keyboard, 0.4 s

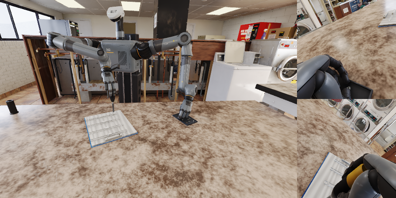R -231 312 846, 3 100 -3, 34 -4 -94, 27, tips 17 27 123, 26 70 125, 6 70 124, -14 42 56. L 226 482 830, -29 96 3, 15 2 99, 1, tips 17 -34 107, 25 -59 109, 6 -44 75, -13 -40 66. Base. Camera 1245, 1 38 92, 100 -2 0

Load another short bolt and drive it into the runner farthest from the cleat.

R> x15 middle 0 -1 0 L> d1 f2 w2
